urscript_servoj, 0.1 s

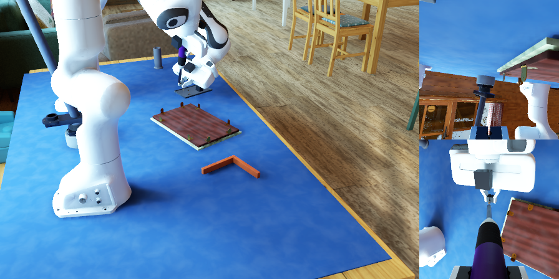R joints 32 1 18 133 41 30 -16, 418 86 277, -1 50 -87, 54 -73 -42, 31. L joints 22 33 -14 117 35 90 19, 435 199 91, -80 -36 -48, 46 -88 -11, 2. Camera 60 -1442 758, 25 84 -49, 96 -29 -2
servoj([0.5583, 0.0151, 0.3057, 2.3144, 0.7157, 0.5157, -0.2880]) # right
rq_move(155) # right
servoj([0.3921, 0.5798, -0.2378, 2.0505, 0.6028, 1.5762, 0.3319]) # left
rq_move(249) # left

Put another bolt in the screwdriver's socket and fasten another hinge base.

servoj([0.5581, 0.0132, 0.3057, 2.3145, 0.7195, 0.5168, -0.2907]) # right
rq_move(254) # right
servoj([0.3927, 0.5800, -0.2366, 2.0503, 0.6041, 1.5761, 0.3329]) # left
rq_move(255) # left
